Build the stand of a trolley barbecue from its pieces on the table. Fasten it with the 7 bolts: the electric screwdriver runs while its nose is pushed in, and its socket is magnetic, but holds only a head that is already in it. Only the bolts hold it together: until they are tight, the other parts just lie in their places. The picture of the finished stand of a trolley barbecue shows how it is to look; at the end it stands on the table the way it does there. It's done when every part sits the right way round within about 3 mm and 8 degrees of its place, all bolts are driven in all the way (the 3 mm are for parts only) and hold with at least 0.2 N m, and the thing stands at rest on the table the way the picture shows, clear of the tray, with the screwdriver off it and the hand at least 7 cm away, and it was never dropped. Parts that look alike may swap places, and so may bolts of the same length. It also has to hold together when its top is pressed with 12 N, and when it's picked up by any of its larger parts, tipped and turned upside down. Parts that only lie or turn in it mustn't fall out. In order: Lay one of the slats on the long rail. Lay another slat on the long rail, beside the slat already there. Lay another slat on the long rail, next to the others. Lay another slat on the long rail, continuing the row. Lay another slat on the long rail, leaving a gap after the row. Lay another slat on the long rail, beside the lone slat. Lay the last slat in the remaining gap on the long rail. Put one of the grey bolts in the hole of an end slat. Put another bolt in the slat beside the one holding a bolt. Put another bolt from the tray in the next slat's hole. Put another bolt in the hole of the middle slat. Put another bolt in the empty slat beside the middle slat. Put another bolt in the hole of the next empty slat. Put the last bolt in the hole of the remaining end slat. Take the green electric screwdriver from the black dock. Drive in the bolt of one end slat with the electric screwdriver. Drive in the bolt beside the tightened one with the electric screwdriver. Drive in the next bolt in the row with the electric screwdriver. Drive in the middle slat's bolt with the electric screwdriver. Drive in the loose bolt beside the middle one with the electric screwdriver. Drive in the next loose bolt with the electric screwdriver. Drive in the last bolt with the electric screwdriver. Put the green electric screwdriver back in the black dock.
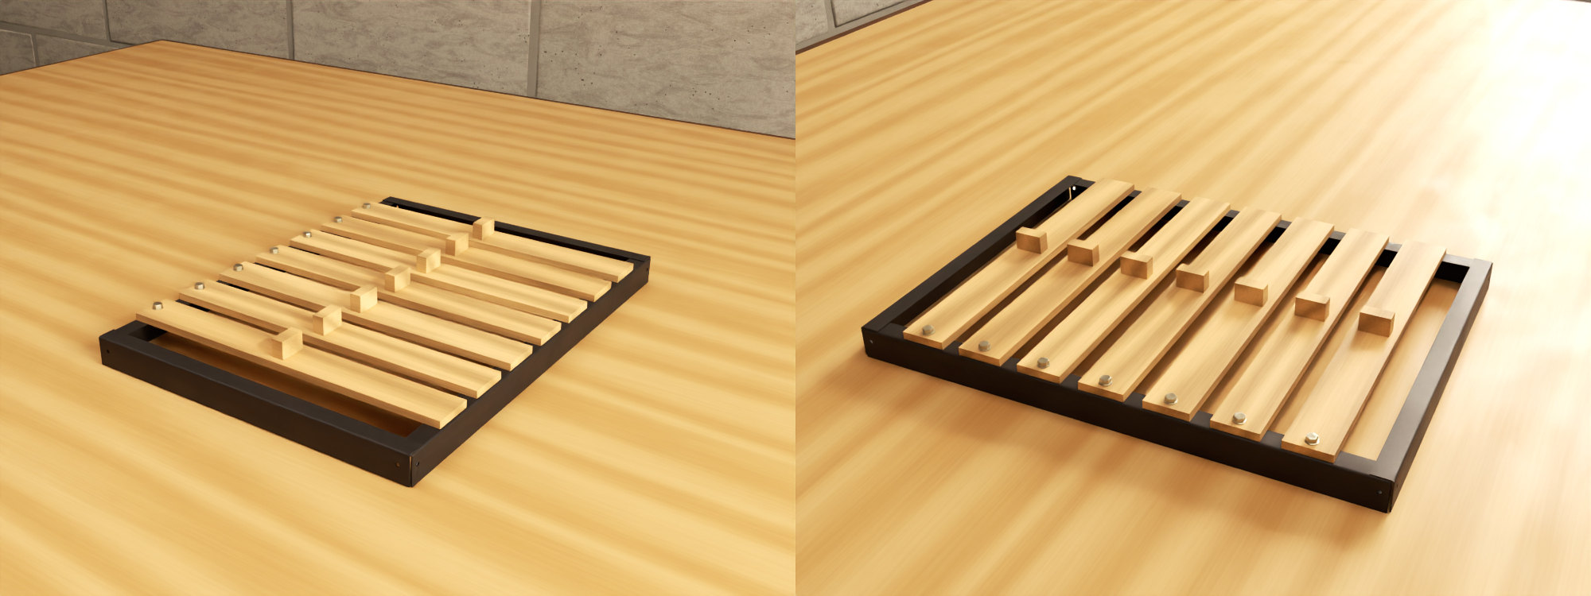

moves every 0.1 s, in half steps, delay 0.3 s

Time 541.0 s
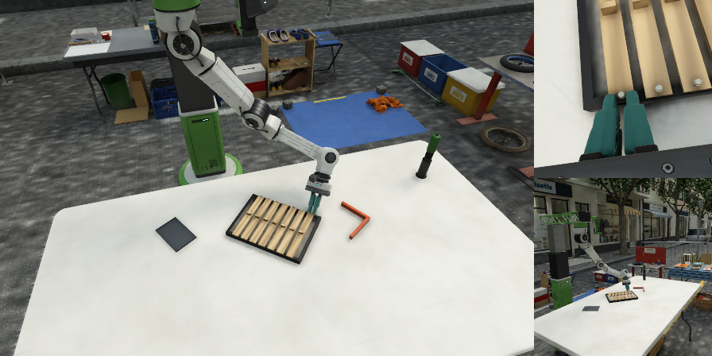C543 R537752469472576442410500543010e483670525

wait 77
R500494500
R500482500
R500462500
R500440500
R500438500
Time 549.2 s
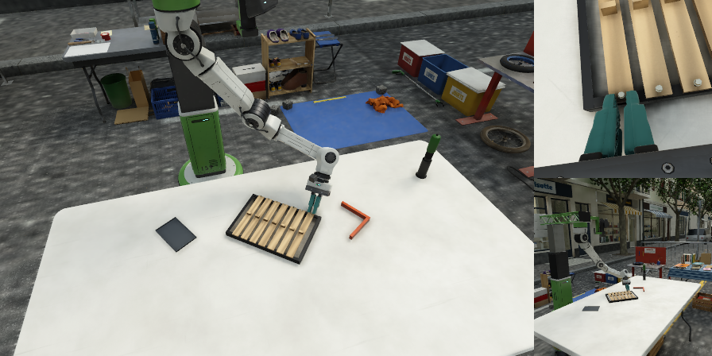C543 R537752469472576442410500543010e483670525

R500452500
R498472499e497500510
R500486497
R500496500
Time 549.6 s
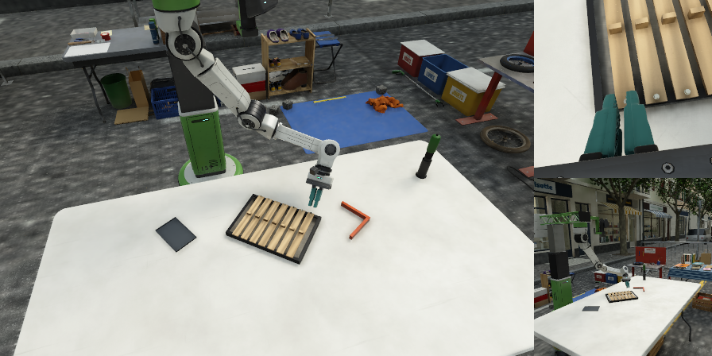C543 R537741469472577442410500543010e478673529

hold
hold
hold
hold
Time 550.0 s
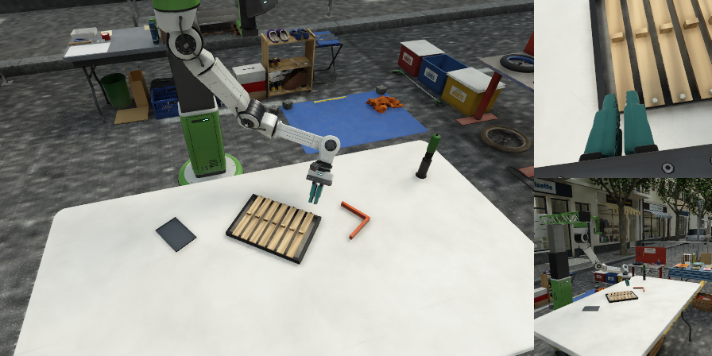C543 R537737468472576442410500543010e478673530

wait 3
B499502500
B498505500
B497508500
B496510500
B495513500
B494516500
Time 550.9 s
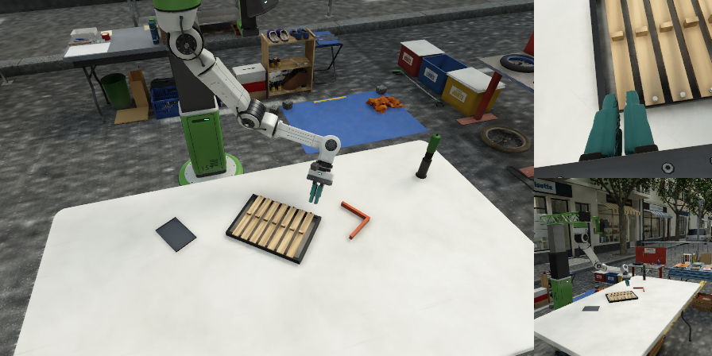C543 R538737469472576442410500543010e479673531

B493519500
B492522500
B490524500
B489527500
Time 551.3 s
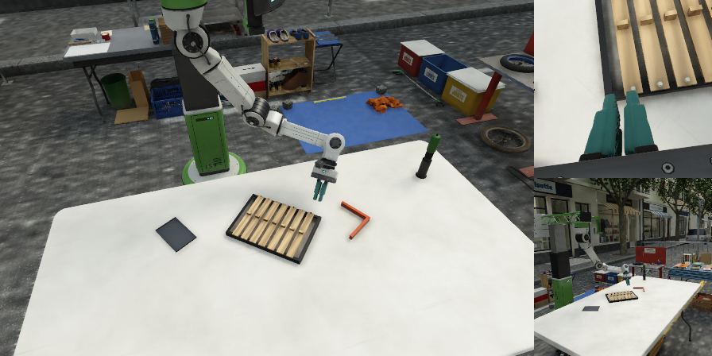C543 R542737472472576442410500543010e484673534

B489529500
B488531500
B487534500
B486536501
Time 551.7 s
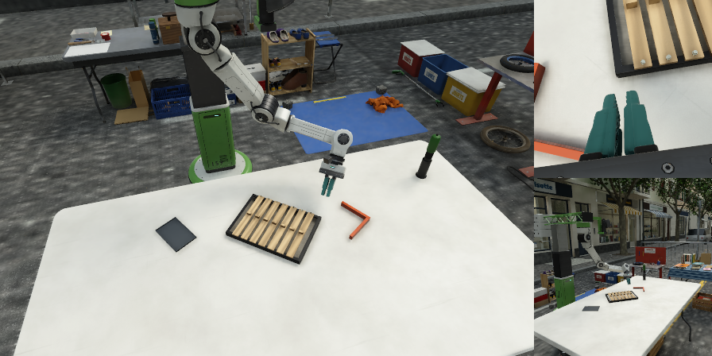C543 R552737479472576442410500543010e493673541

B486537501
B485538500
B484540500
B484542500
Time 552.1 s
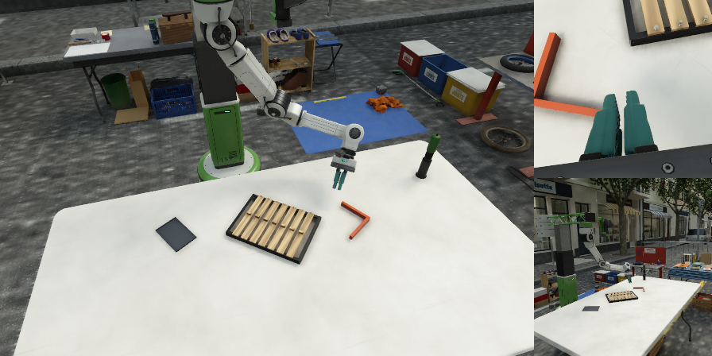C543 R565737489472576442410500543010e506673550

B484543500
B483543500
B483544500
B483545500
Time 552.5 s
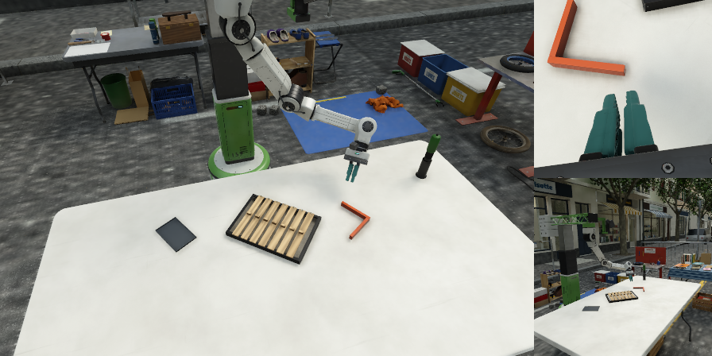C543 R581737500472576442410500543010e521673561

B483545500
B482545500
B482545501
B483545501
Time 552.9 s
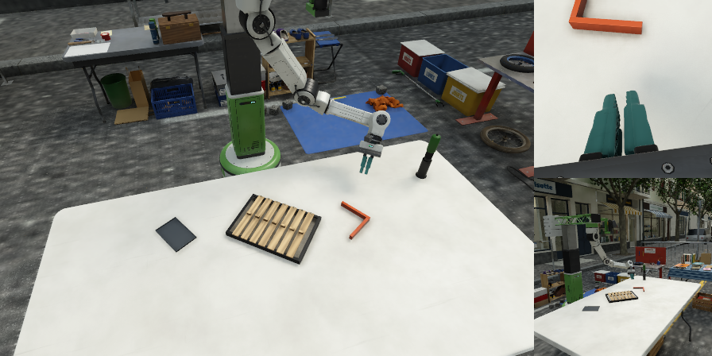C543 R595737510472576442410500543010e538673573

B483544500
B483543500
B484543500
B484542500
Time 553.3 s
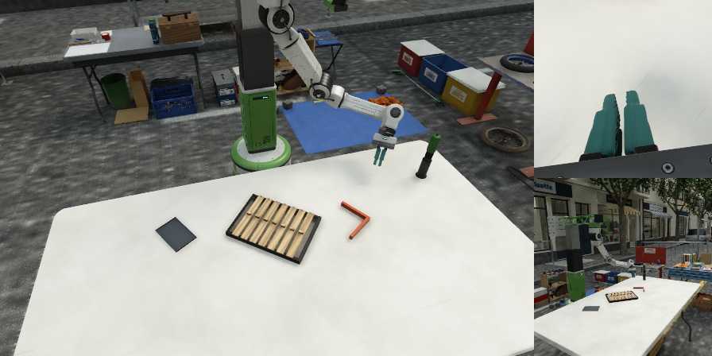C543 R615737524472576442410500543010e556673586

B484540500
B485539500
B486537500
B486535500
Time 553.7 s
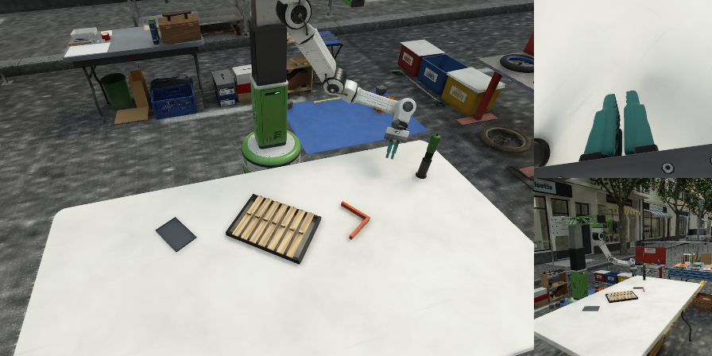C543 R632738536472576442410500543010e572673598

B487534501
B488532501
B488529500
B489527500
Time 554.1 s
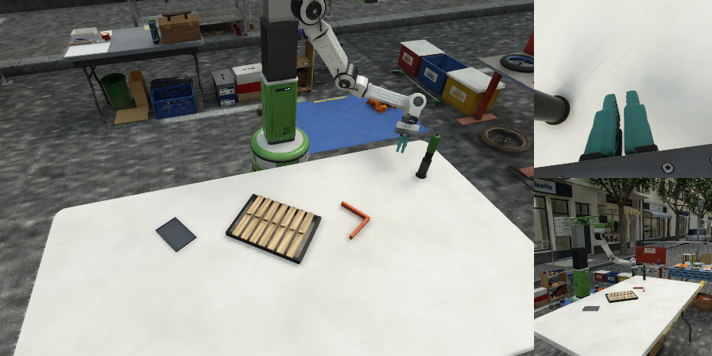C543 R646737546472576442410500543010e587673608

B491525500
B492522500
B492519500
B493517500
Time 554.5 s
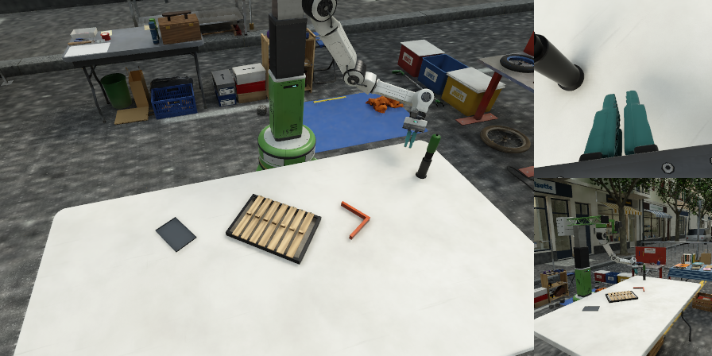C543 R658737555472576442410500543010e598673616

B495514500
B496511500
B497508500
B498505500
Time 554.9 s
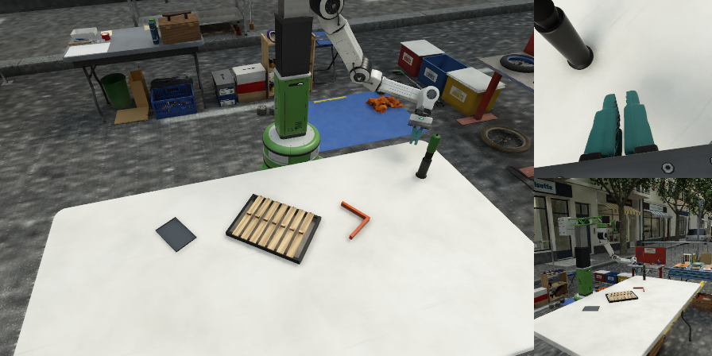C543 R665737561472576442410500543010e606673622

hold
hold
hold
hold
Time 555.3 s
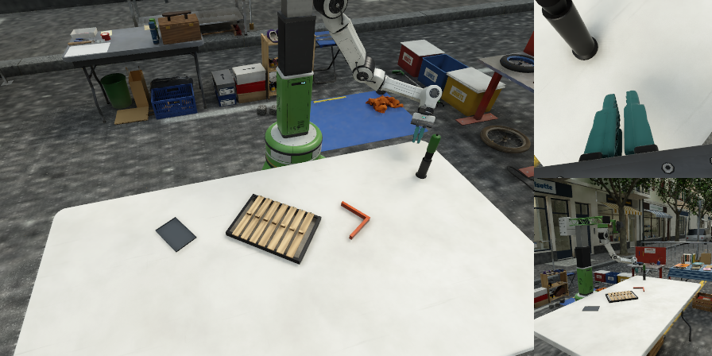C543 R669737563472576442410500543010e609673624

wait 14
R500498500500502500540
R498496499501508498540
R496492499503518497540
R493486499505536497540
